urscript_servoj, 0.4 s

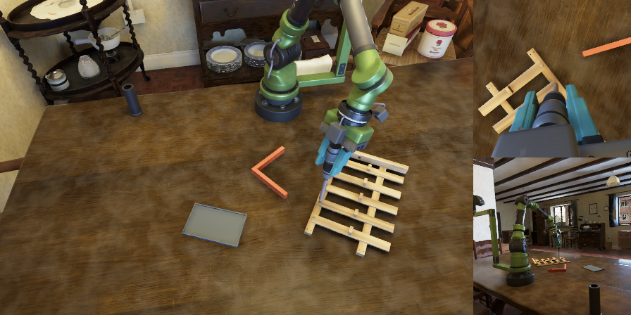R joints -35 18 -29 103 -27 63 58, 427 14 931, 16 -27 -95, -88 -47 -1, 34. Camera 884 -242 1508, -66 6 -74, 14 99 -4
servoj([-0.6074, 0.3207, -0.5073, 1.7949, -0.4753, 1.1064, 1.0069])
rq_move(163)

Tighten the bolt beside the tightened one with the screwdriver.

servoj([-0.6057, 0.3290, -0.5049, 1.8072, -0.4665, 1.0831, 1.0179])
rq_move(255)
